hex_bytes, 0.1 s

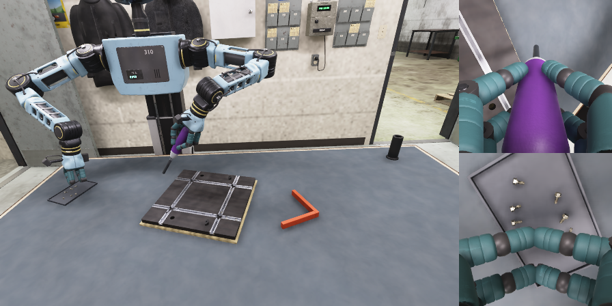R -628 516 783, -14 98 -13, -67 0 74, 0, tips 19 -6 107, 19 5 107, -19 5 107, -19 -5 107. L -193 356 776, -56 83 6, -66 -48 57, 11, tips 21 13 130, 19 -14 130, -19 -7 128, -19 8 128. Base. Camera 548, -2 46 89, 100 5 0

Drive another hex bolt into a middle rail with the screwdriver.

7E98197F57E18008BEFFB80080080080080080080080080080080080082C8758EF73D82E6E9FFF800800800800800800800800800800800800800800800
